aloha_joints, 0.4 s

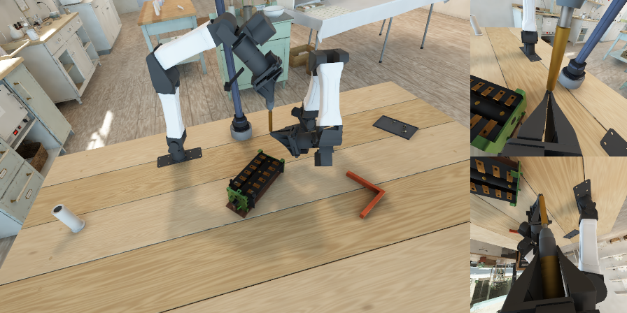R joints 71 9 62 70 89 0, 188 74 282, 19 60 -78, -95 32 1, 30. L joints 17 19 123 80 27 41, 194 85 127, -56 -76 -33, -79 61 -5, 3. Camera 820 -148 682, -70 9 -70, 23 97 -11
[0.305, 0.330, 2.155, 1.402, 0.473, 0.713, 0.05, 1.234, 0.166, 1.081, 1.218, 1.554, -0.005, 0.40]

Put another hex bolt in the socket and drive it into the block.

[0.305, 0.330, 2.155, 1.402, 0.473, 0.713, 0.22, 1.234, 0.167, 1.075, 1.218, 1.554, -0.006, 0.33]
